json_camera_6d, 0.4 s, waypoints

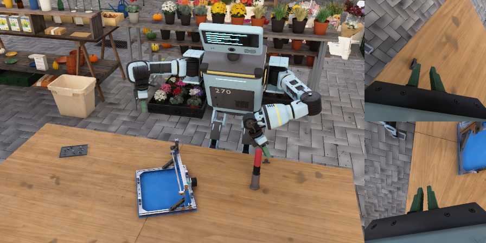R -202 -67 1876, 2 84 54, 16 53 -83, 11. L 437 170 1837, 49 83 29, 16 24 -96, 24. Base. Camera 1190, -2 -85 -53
{"right": {"position": [-0.202, -0.067, 1.876], "rotation": [0.987, -0.101, 0.123, 0.158, 0.534, -0.831], "gripper": 0.011}, "left": {"position": [0.437, 0.170, 1.837], "rotation": [0.858, -0.512, 0.021, 0.164, 0.237, -0.957], "gripper": 0.024}, "base": [0.000, 0.000, 0.000]}

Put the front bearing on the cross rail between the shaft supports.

{"right": {"position": [-0.202, -0.067, 1.876], "rotation": [0.987, -0.101, 0.123, 0.158, 0.534, -0.831], "gripper": 0.011}, "left": {"position": [0.443, 0.177, 1.859], "rotation": [0.860, -0.442, -0.254, 0.013, 0.517, -0.856], "gripper": 0.024}, "base": [0.000, 0.000, 0.000]}
